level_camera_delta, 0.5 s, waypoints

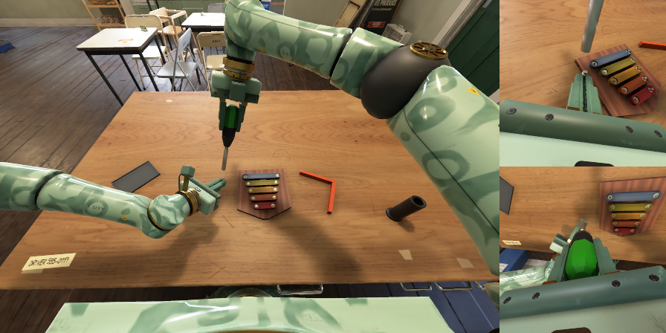R -54 292 356, -21 93 -30, 95 26 15, 34. L -93 465 283, 49 50 71, 83 0 -56, 3. Base. Camera 542, 0 80 60, 100 0 0

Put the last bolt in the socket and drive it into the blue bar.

R498516488500500500466 L500500500500500500498
